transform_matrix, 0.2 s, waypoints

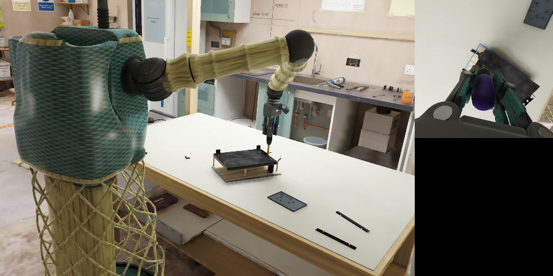R 674 -479 223, 2 2 -100, -92 39 -1, 32. Base. Camera -1014 -1028 800, 83 44 -34, 48 -87 4
matrix: -0.391 -0.920 0.018 0.674 -0.920 0.392 0.019 -0.479 -0.025 -0.009 -1.000 0.223; gripper: 0.032
base: 0.000 0.000 0.000

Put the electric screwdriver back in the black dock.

matrix: -0.393 -0.919 0.014 0.674 -0.919 0.393 0.022 -0.480 -0.026 -0.004 -1.000 0.218; gripper: 0.000
